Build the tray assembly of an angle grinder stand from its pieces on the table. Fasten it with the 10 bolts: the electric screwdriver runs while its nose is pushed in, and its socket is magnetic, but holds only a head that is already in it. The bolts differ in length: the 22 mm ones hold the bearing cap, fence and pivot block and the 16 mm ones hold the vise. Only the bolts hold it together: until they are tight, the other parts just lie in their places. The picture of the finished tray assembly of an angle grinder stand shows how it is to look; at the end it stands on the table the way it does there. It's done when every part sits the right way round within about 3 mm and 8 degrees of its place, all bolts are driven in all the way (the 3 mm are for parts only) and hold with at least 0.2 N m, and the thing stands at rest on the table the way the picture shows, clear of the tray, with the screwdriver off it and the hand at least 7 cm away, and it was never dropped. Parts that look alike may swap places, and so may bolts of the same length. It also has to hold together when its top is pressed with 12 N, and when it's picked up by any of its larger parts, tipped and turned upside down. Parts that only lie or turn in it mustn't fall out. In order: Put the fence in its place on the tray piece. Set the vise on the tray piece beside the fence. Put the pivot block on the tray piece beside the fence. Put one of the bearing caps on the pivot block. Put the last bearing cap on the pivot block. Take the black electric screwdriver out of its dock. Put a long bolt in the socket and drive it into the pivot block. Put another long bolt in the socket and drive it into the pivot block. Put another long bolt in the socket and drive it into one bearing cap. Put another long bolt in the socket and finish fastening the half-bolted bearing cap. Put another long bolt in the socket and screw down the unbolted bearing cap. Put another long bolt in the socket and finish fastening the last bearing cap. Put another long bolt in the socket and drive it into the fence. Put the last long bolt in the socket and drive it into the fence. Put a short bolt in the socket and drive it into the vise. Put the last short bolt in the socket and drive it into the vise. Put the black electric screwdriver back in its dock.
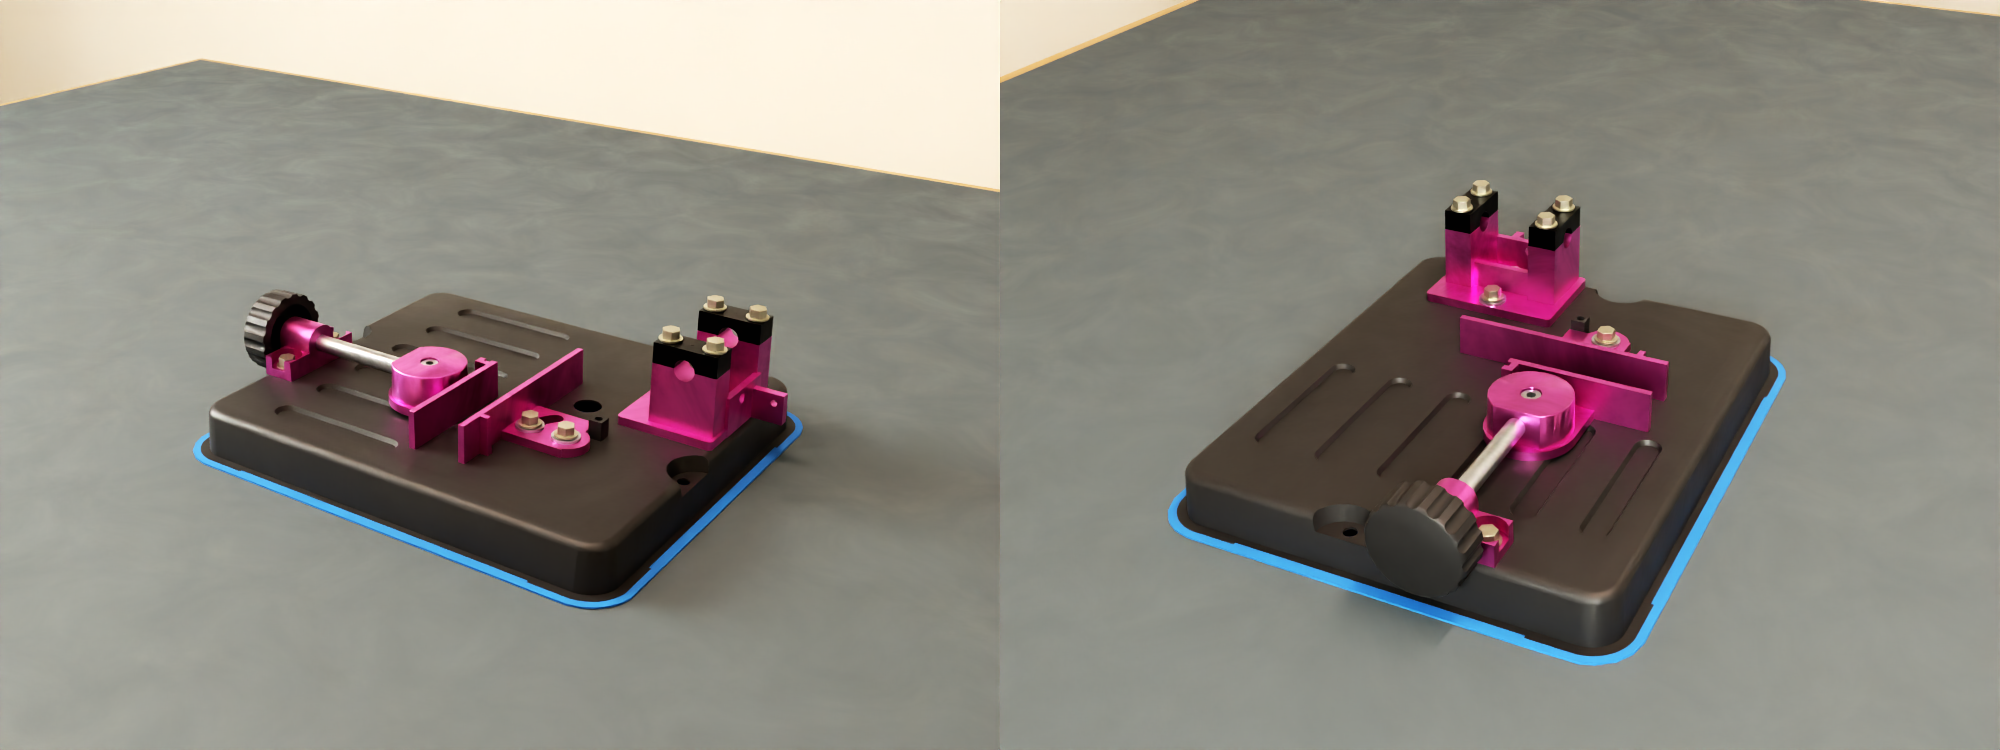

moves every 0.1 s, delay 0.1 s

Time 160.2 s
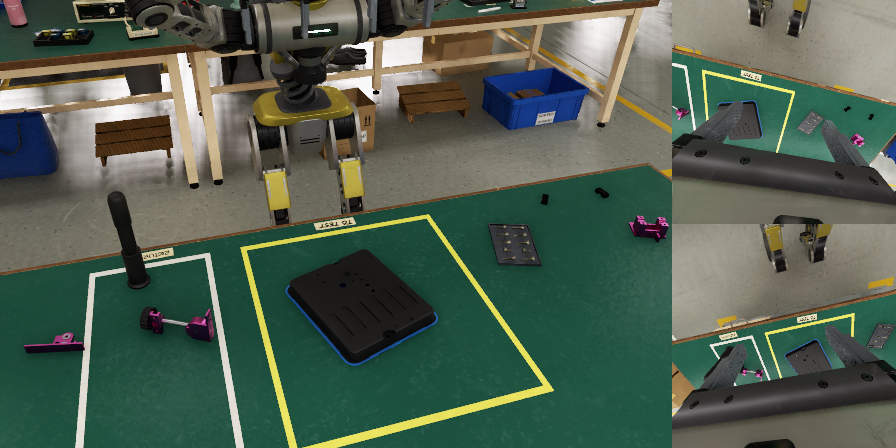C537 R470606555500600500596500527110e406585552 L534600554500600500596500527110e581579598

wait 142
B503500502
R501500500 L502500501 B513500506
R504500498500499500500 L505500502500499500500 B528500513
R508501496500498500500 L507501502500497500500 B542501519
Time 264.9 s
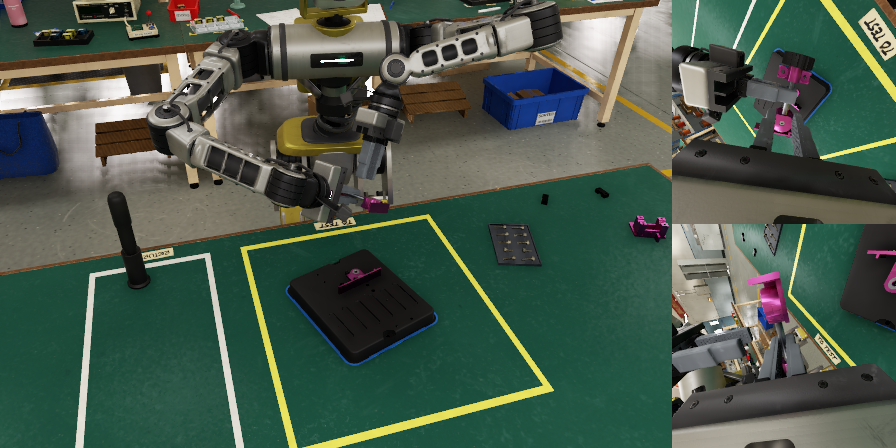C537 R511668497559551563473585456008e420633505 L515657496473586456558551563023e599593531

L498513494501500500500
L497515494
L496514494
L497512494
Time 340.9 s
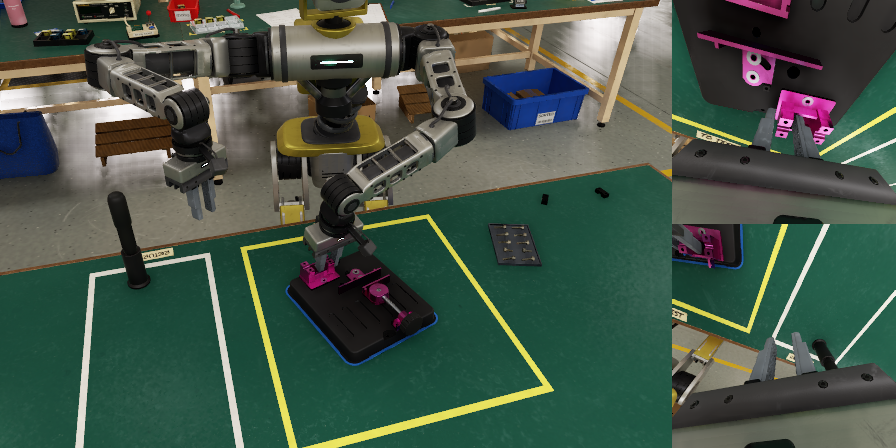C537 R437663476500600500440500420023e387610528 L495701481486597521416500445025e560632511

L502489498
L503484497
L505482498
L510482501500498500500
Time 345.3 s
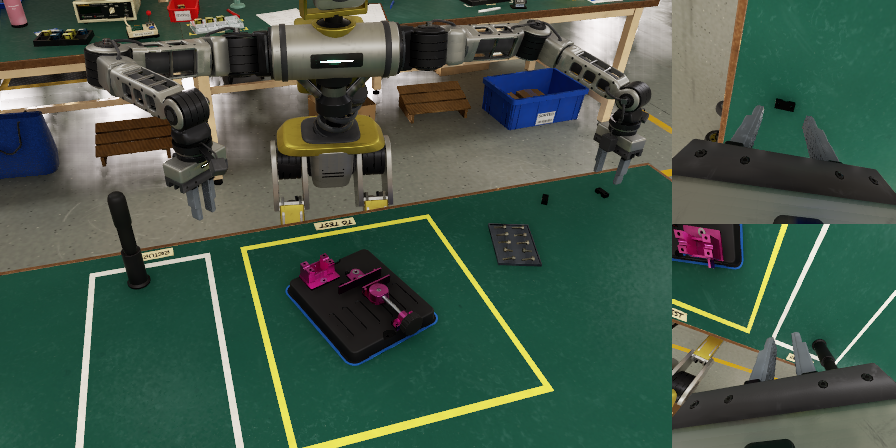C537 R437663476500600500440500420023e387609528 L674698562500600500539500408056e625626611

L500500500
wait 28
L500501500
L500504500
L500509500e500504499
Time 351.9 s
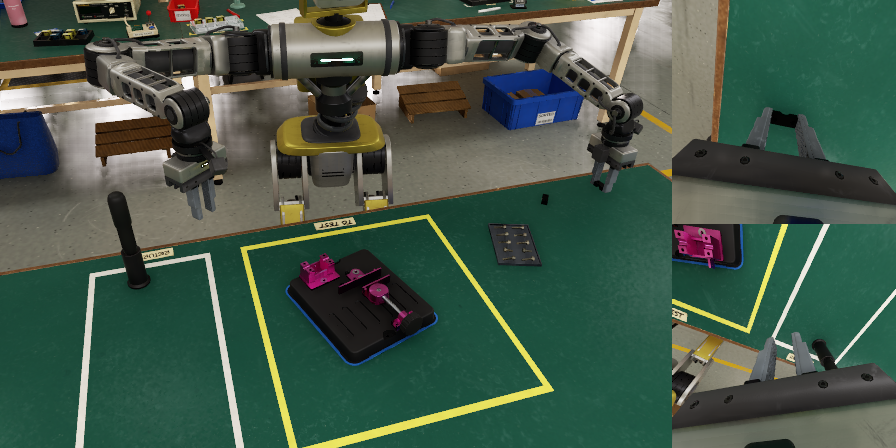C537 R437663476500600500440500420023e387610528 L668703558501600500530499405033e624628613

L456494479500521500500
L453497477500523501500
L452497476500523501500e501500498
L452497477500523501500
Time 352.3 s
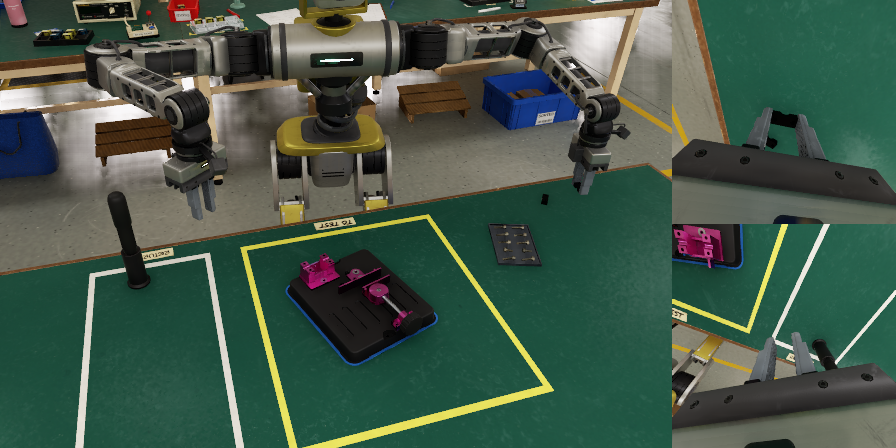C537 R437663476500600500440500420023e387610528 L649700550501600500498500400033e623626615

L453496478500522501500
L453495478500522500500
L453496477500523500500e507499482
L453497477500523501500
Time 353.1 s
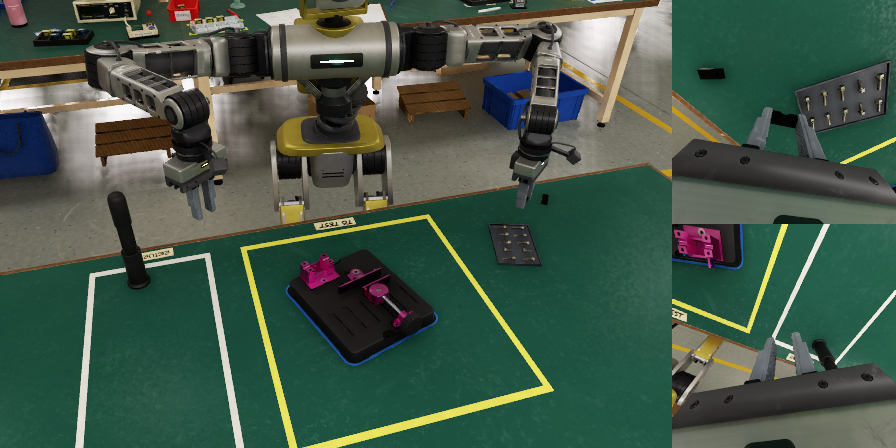C537 R437663476500600500440500420023e387610528 L607697531501600500436500424033e629624595

L454496478500522500500
L453496478500522501500e500493450
L452497478500523501500
L452498478500523500500e491492443
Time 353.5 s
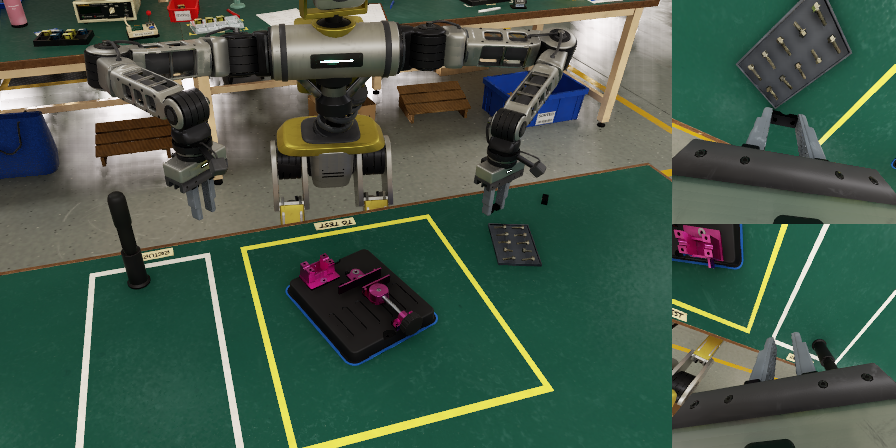C537 R437663476500600500440500420023e387610528 L587696521501600500414500450033e629621573

Re500502501 L453499477500523500500
L454498478500522501500e482493445
Re500503500 L454496479500522501500
L453494479499523501500e473490450
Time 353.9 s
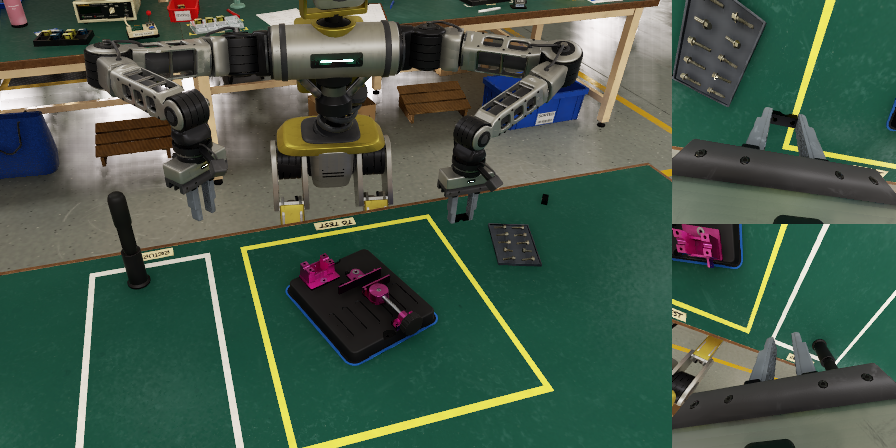C537 R437663475500600500440500420023e387609528 L566695512500600500402500482033e621619549

Re500504501 L452496481500523500500
L452495478500522500500e465494455
L453496477500522500500
L453493475499522501500
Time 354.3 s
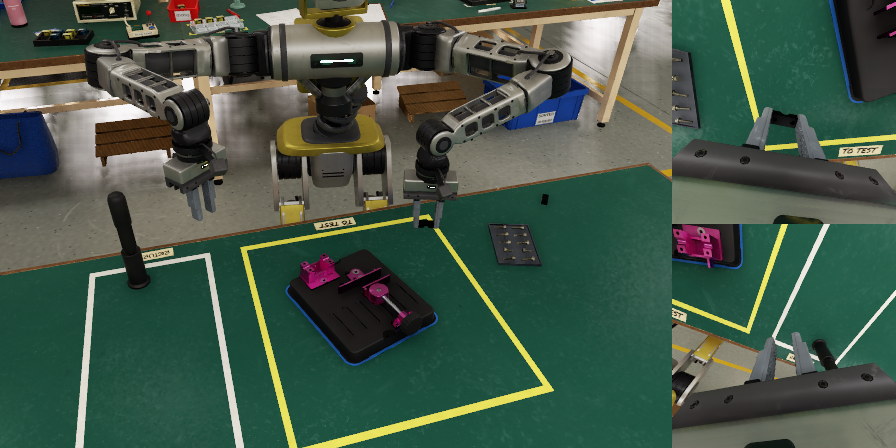C537 R437663476500600500440500420023e387610528 L545693503501600500401501516033e606617530

L453496477500523501500
L454497478500523500500
L454498478500522500500
L453498478499522501500
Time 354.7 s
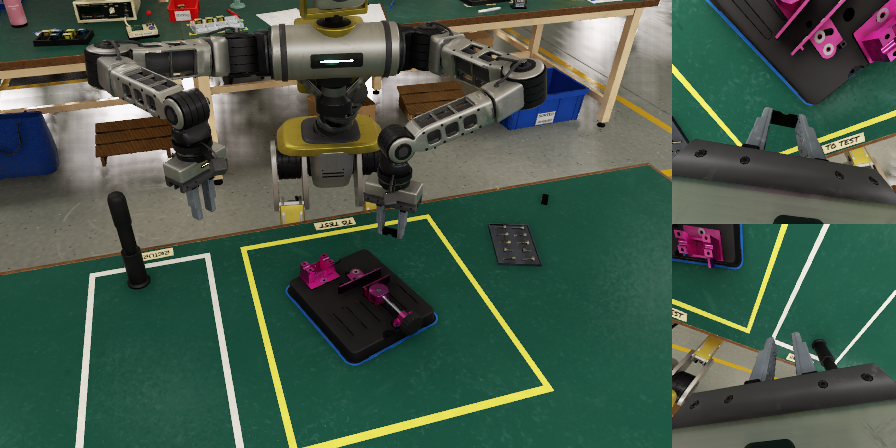C537 R437663476500600500440500420023e387610528 L525691493501600500412500548033e587618517

L453499479499523501500
L455498479499522500500
L458497481500520500500
L466497485500516501500
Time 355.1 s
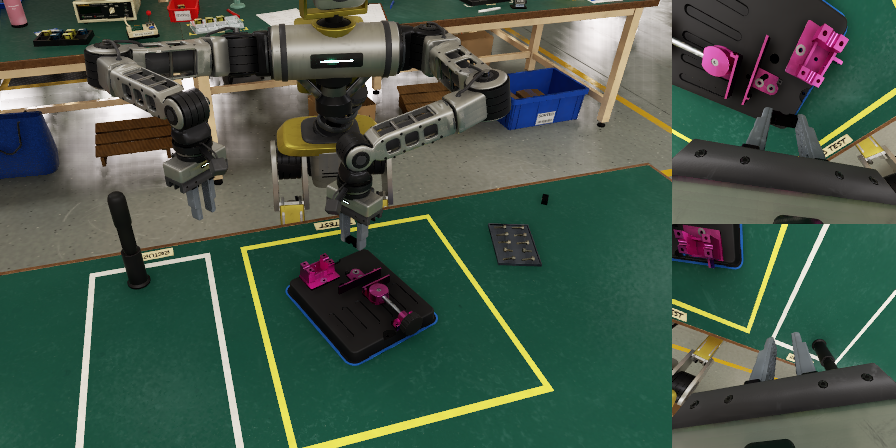C537 R437663476500600500440500420023e387610528 L505690485500600500433500574033e567620511

L476498489499512501500
L486499493499507500500
hold
hold
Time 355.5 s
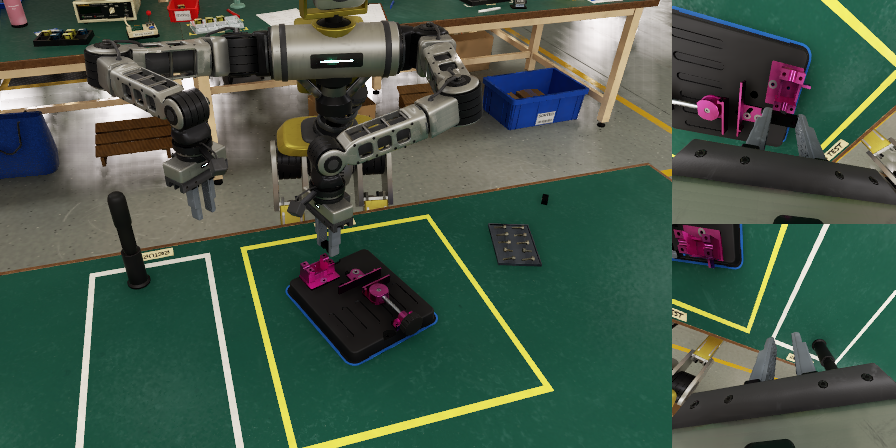C537 R437663476500600500440500420023e387610528 L495690481500600500445500584033e560621510

hold
hold
hold
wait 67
L500503500
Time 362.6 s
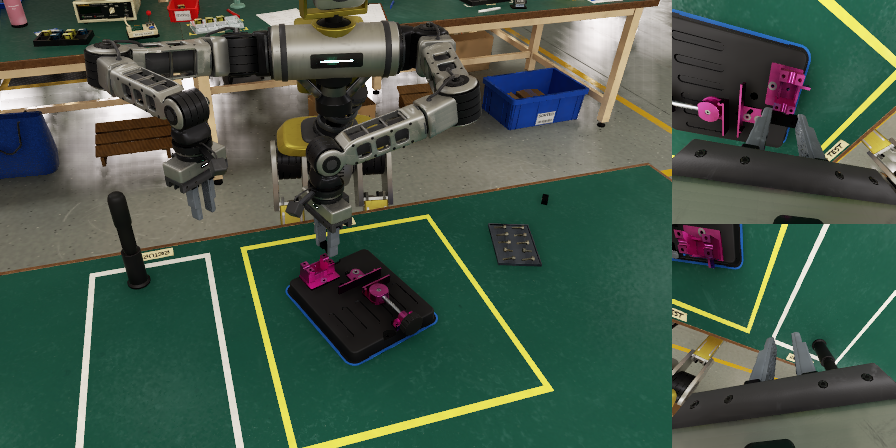C537 R437663476500600500440500420023e387610528 L496690481500600500445500584033e560621510

L500508500
L499511500
L499511500501499501500
L500509500
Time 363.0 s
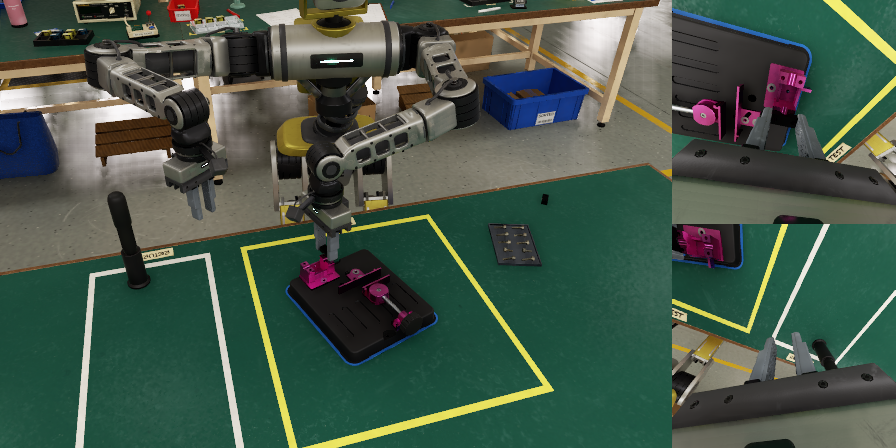C537 R437663476500600500440500420023e387610528 L495694481500600500445500583033e560623510

L500507499500500500500
L500505499
L500503500
L501502500
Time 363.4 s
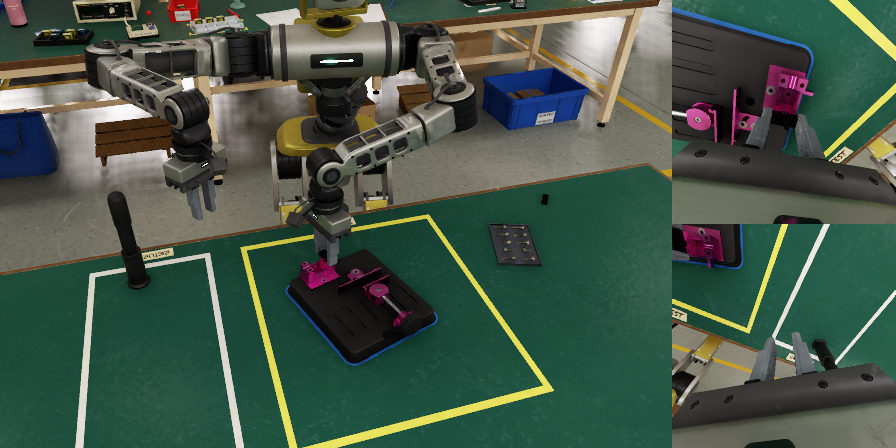C537 R437663476500600500440500420023e387610528 L495696480499600500445500583033e559624510

hold
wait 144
L501502500500500500514
L501502500500500500511
hold
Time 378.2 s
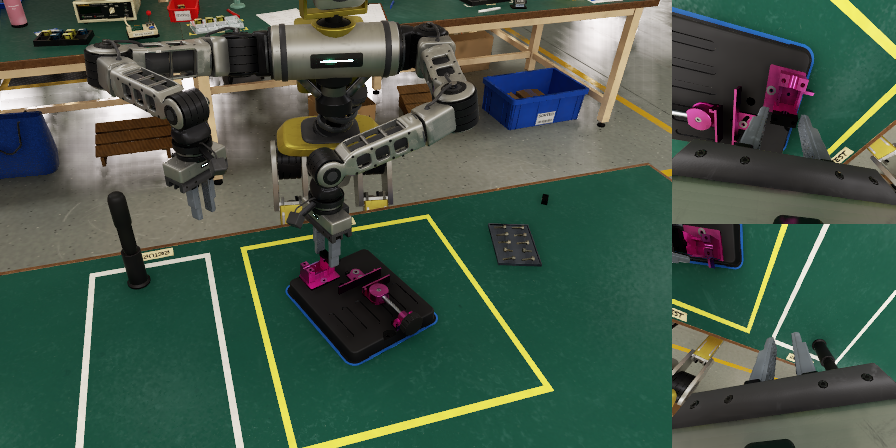C537 R437663476500600500440500420023e387610528 L496696480500600500445500583047e560624510

L499497500
L499492500
L503488502500499500500e503489500
Re499501500 L509486505
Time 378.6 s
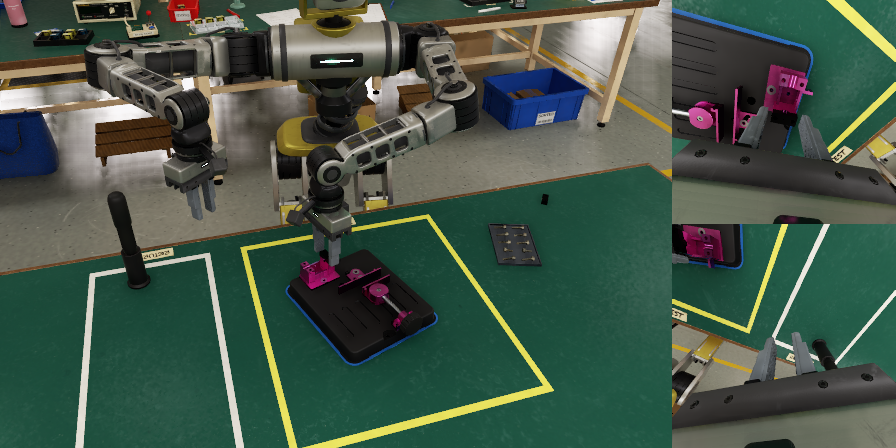C537 R437663476500600500440500420023e387609528 L496693481500600500444500583044e560622510

L518487510500498500500
L527491515501496500500
L534495518500495500500
L540502522500495500500e540492511
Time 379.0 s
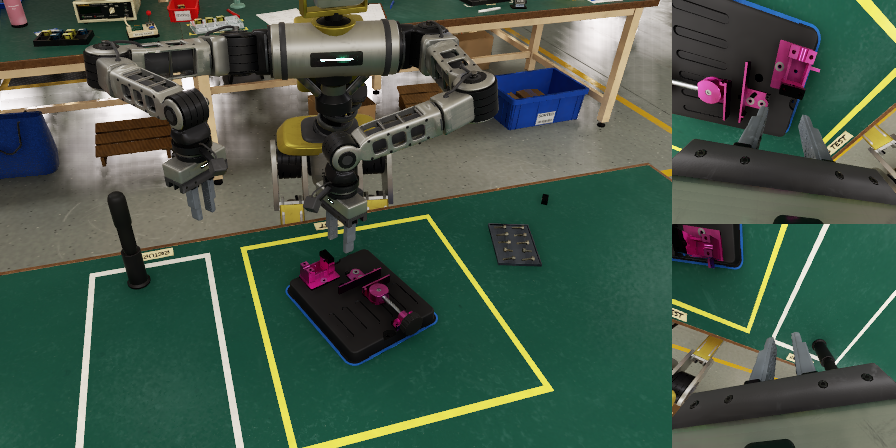C537 R437663476500600500440500420023e387610528 L507689486499600500440500580044e573619512

L543505524501495500500
L545504524501494500492
L545503524500494499500
L544503525500494499500
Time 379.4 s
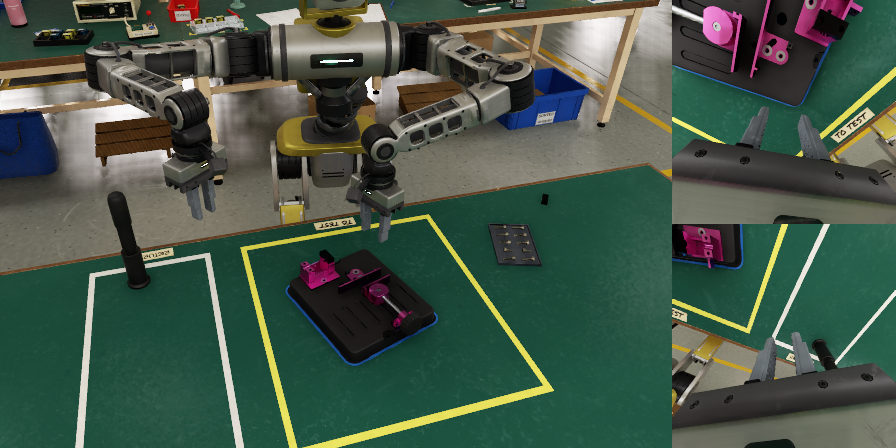C537 R437663476500600500440500420023e387611528 L526691497499600499434500575036e592617520

L543503524501494500500
L544504523501494500500
L545504523500495500500
L546503524500495499500
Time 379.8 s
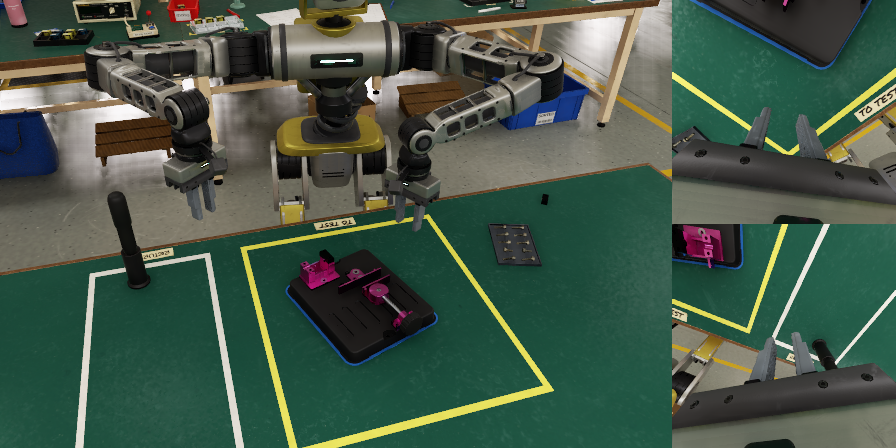C537 R437663476500600500440500420023e387611528 L545692507499600499428500569036e610617534

L546503524501494499500e533499544
Re500497501 L545503524501494500500
L544503525501494500500
L544503525500494499500
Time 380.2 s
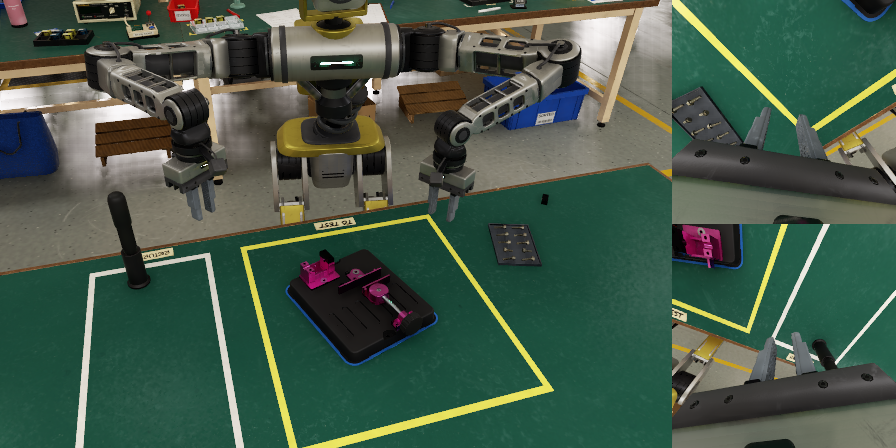C537 R437663476500600500440500420023e387610528 L565693517499600500422499562036e624618554

L545504525500495499500
L546503525500495500500
L545503524501494500500
L544504523501494499500
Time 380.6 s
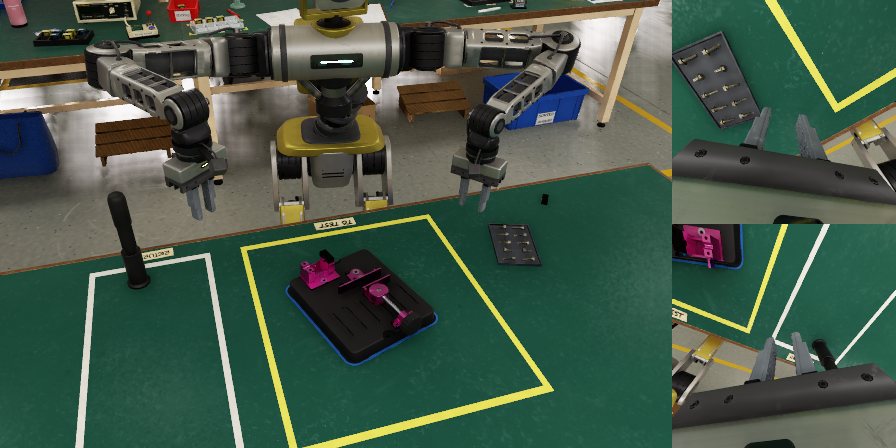C537 R437663476500600500440500420023e387610528 L585695527499600500417499555036e630622581

L545504523500494499500
L546504524500494500500
L546503524500494500500
L545502524500495499500
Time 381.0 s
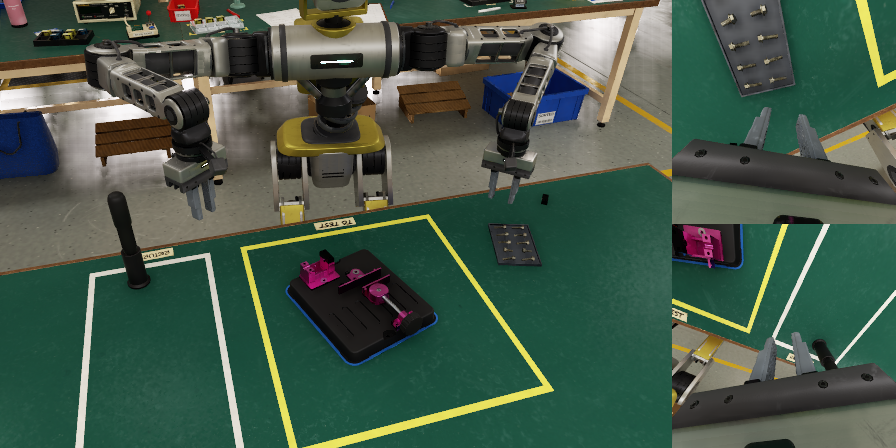C537 R437663476500600500440500420023e387610528 L605696537499600499412500548036e627625604

L545502525501495499500e486505536
Re499500500 L545502525501494500500
L543503523500494500500
L539503523500495499500
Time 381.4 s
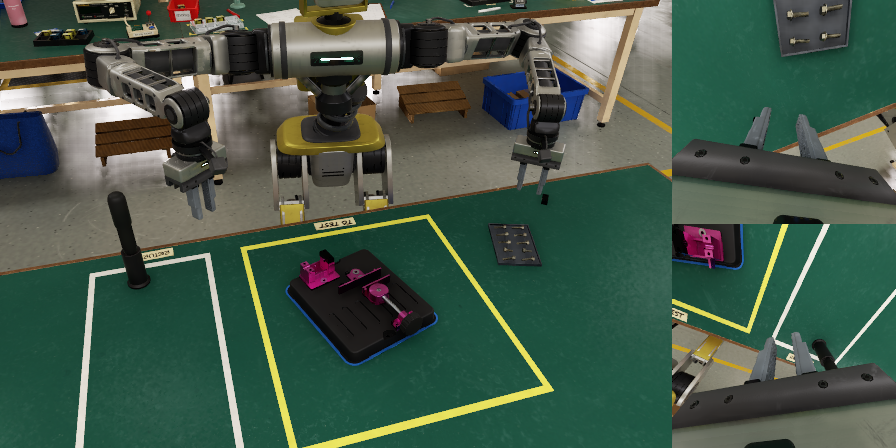C537 R437663476500600500440500420023e387610528 L624697548499600500408499540036e621628618

L532501518500496499500
L525502513500497500500
L515502508500498500500
L506500503
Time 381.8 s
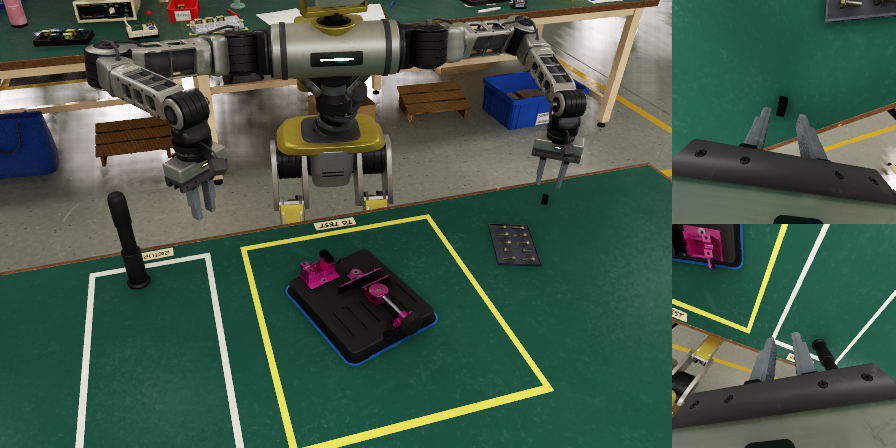C537 R437663476500600500440500420023e387610528 L635698554499600500407499536036e619627622

hold
L500500500
hold
hold
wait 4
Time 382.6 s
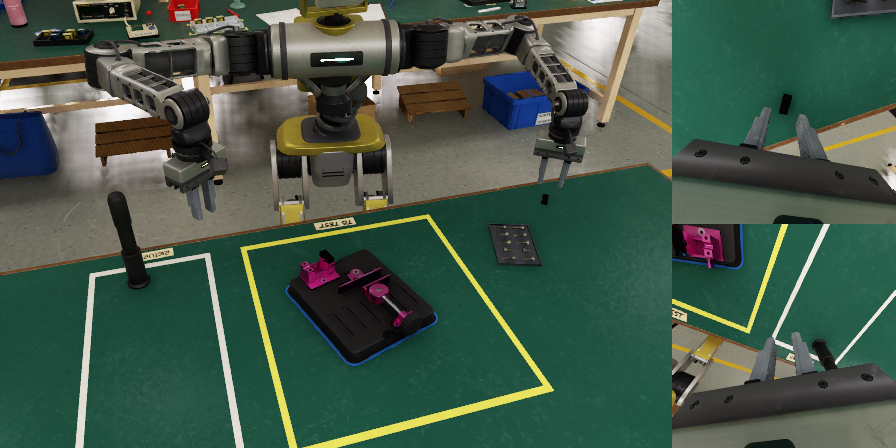C537 R437663476500600500440500420023e387610528 L635698554500600500407500536036e619627623

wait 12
L500502500
L500507500
L500512500
L499517500500500501500e502504497
L499519500
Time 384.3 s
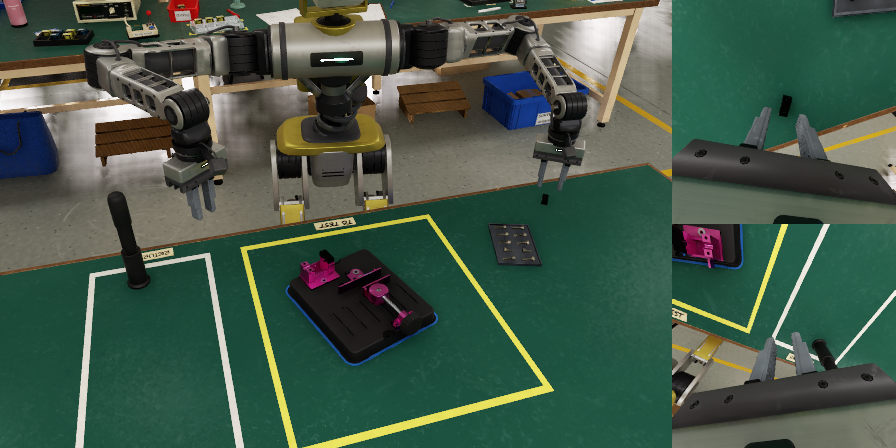C537 R437663476500600500440500420023e387611528 L635702554500600500407500536036e620628621

L499518500
L499515500
L500511500
L500507500
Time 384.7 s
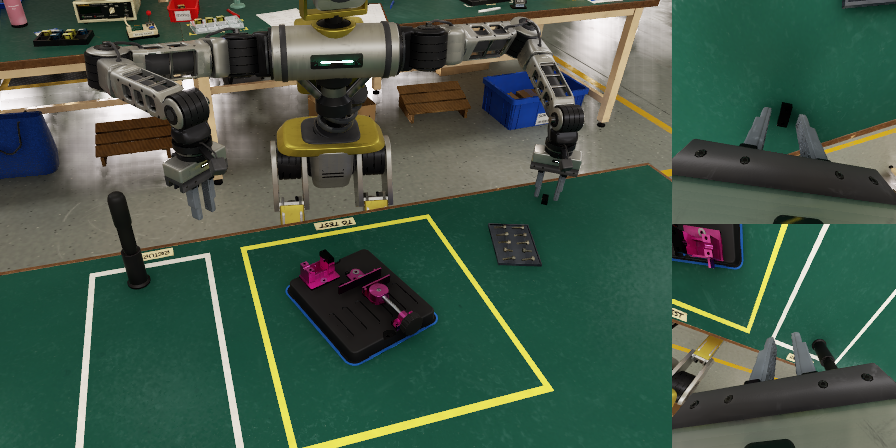C537 R437663476500600500440500420023e387611528 L635709554499600500407499536036e621628619

L500504500
hold
hold
L500499500500500500464
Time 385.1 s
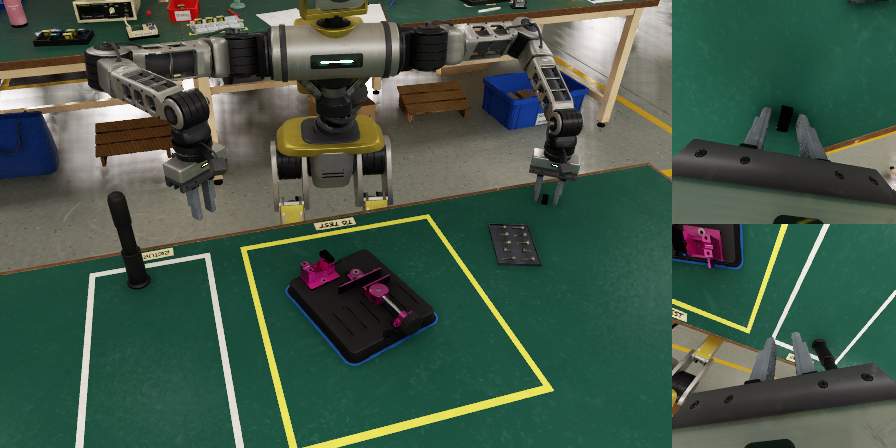C537 R437663476500600500440500420023e387611528 L635711554499600500407499536036e621628619

hold
hold
hold
hold
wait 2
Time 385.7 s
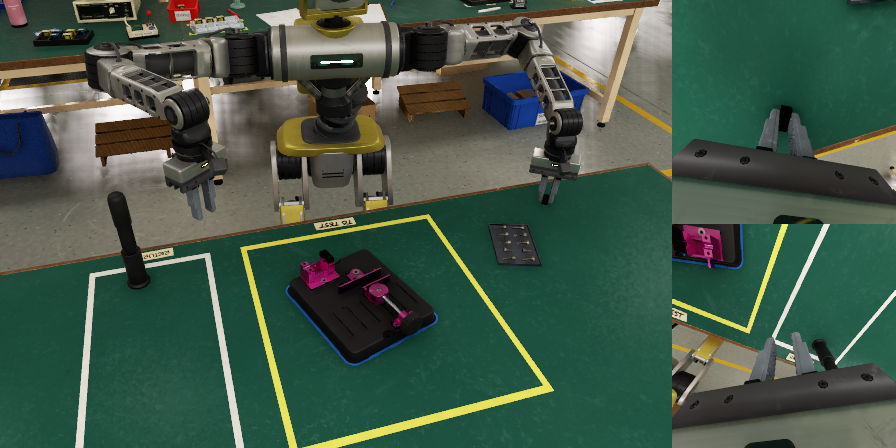C537 R437663476500600500440500420023e387611528 L635710554499600500407499536014e621628619

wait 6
L500496500
L499491500
L495485498500502500500
L489480494500504500500e498501503
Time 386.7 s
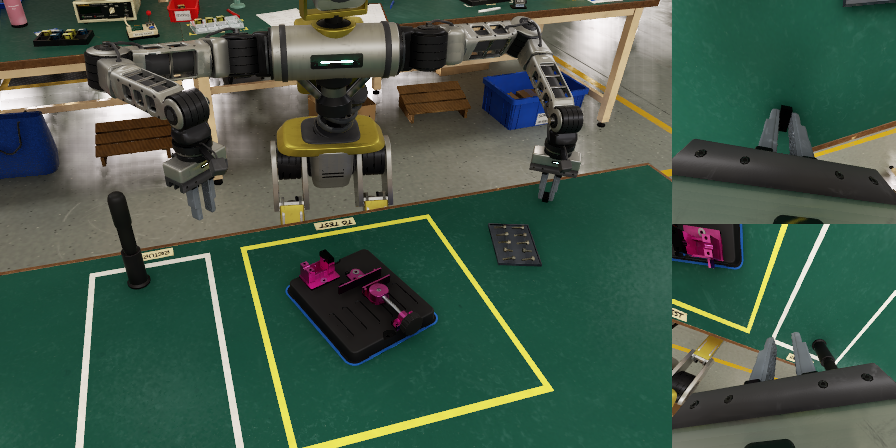C537 R437663476500600500440500420023e387611528 L634707554499600500407499537014e621627620

L480479488500508500500
L471481483500512500500
L463485479500516500500
L457490477500518500500e510499479
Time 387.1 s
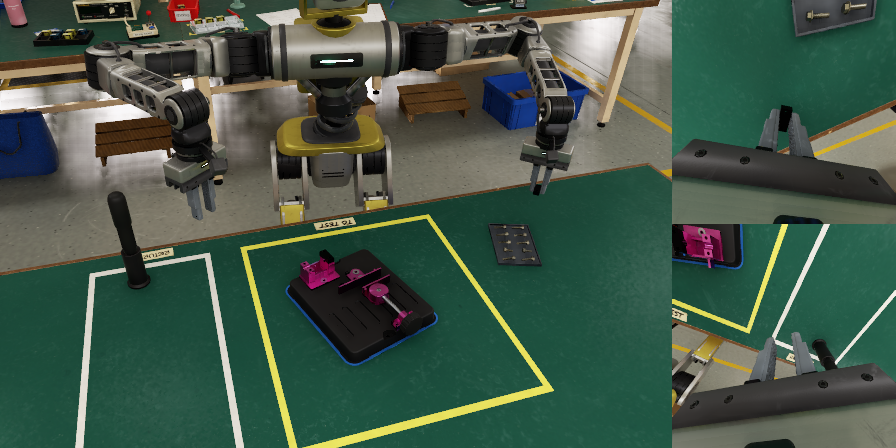C537 R437663476500600500440500420023e387611528 L622699547499600500415500552014e622626617

L455492476500518501500
L456492475499518501500
L457493476500519500500
L457493476500519500500e512496457
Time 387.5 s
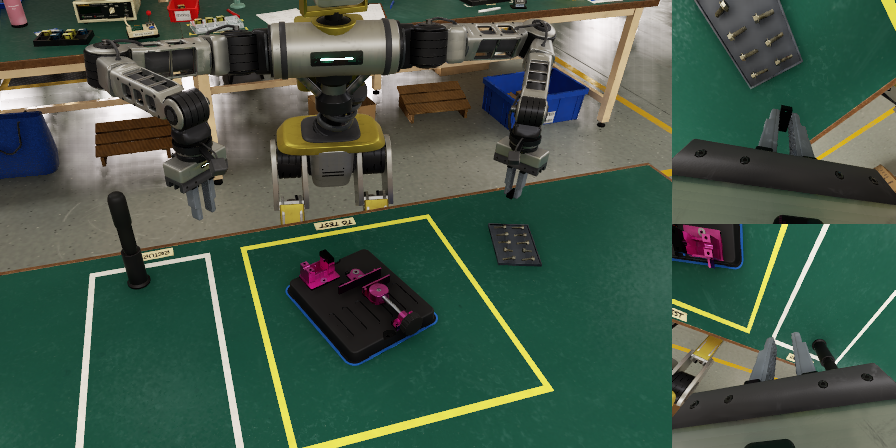C537 R437663476500600500440500420023e387610528 L603695537500600500433500574014e627624603

L456493477500519501500
L455493476499519501500
L455494475499519500500
L455496475500519500500
